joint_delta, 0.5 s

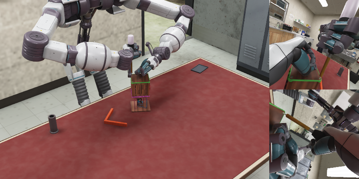R joints 108 47 -106 114 -3 59 -17, 477 60 346, 0 100 -4, -100 0 -2, 0, tips 48 80 126, 30 50 82, 8 49 82. L joints 75 57 -84 122 -136 -2 -111, 533 -39 228, -18 -87 -46, -84 37 -39, 0, tips 24 -52 133, 28 -64 135, 9 -54 85. Torso joints 490. Base. Camera 1909 -1137 1180, -67 53 -51, 63 78 -2

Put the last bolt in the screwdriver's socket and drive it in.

R503498492499500498499500t496514489i501505487m500508490 L500500497499500499500500t502493496i501505497m500500500 T501 B500500500
